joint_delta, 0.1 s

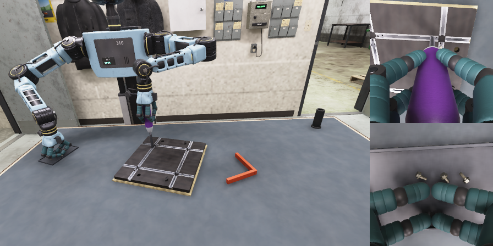R joints 51 57 -85 101 -118 70 71, 406 -274 -4, -2 -5 -100, -93 38 0, 0, tips 19 -9 107, 19 8 107, -19 8 107, -19 -8 107. L joints 85 58 -96 122 83 -81 52, 395 188 176, 0 -3 -100, -98 22 0, 10, tips 21 12 129, 19 -13 130, -19 -7 128, -19 7 128. Torso joints 726. Base. Camera 1162 385 548, -89 -4 -46, -2 100 -5

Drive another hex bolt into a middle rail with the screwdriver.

R500500500500500500501499t500500500i500500500m500499500r500500499 L498500499499498502500490t498487494i500520490m500514493r500487493 B500500500
